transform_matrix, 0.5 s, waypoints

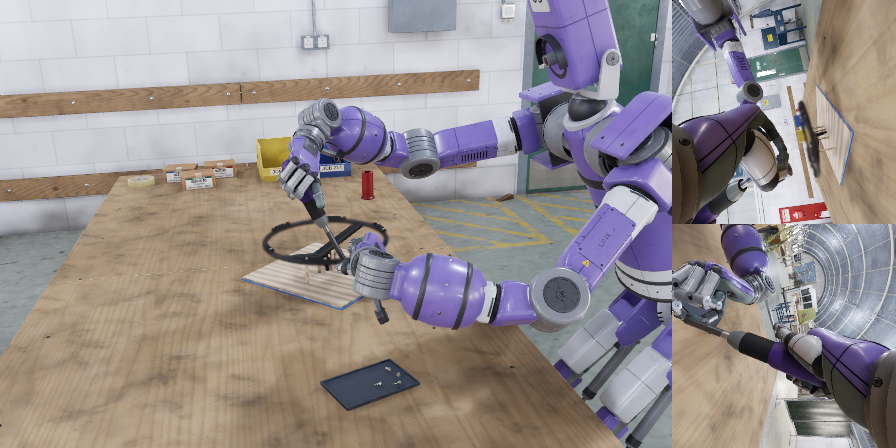R 717 10 284, 65 25 -72, -16 97 19, 0, tips 65 95 79, 21 39 85, 5 31 72, -11 25 54. L 601 17 156, 54 -77 -34, 75 63 -21, 0, tips 18 -40 107, 19 -52 108, 7 -45 63, -10 -43 56. Base. Camera 775 1213 646, -13 -94 -32, -99 15 -4
right matrix: -0.744 -0.164 0.647 0.717 0.003 0.969 0.248 0.010 -0.668 0.187 -0.721 0.284; gripper: 0.000; thumb: 0.065 0.095 0.079; index: 0.021 0.039 0.085; middle: 0.005 0.031 0.072; ring: -0.011 0.025 0.054
left matrix: -0.377 0.750 0.543 0.601 0.144 0.627 -0.766 0.017 -0.915 -0.211 -0.345 0.156; gripper: 0.000; thumb: 0.018 -0.040 0.107; index: 0.019 -0.052 0.108; middle: 0.007 -0.045 0.063; ring: -0.010 -0.043 0.056
base: 0.000 0.000 0.000

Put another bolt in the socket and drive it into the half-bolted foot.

right matrix: -0.748 -0.163 0.643 0.716 0.002 0.969 0.248 0.009 -0.664 0.187 -0.724 0.285; thumb: 0.064 0.096 0.080; index: 0.021 0.038 0.078; middle: 0.005 0.033 0.064; ring: -0.011 0.029 0.051
left matrix: -0.377 0.750 0.543 0.602 0.143 0.627 -0.766 0.016 -0.915 -0.211 -0.344 0.159; thumb: 0.019 -0.051 0.101; index: 0.022 -0.039 0.098
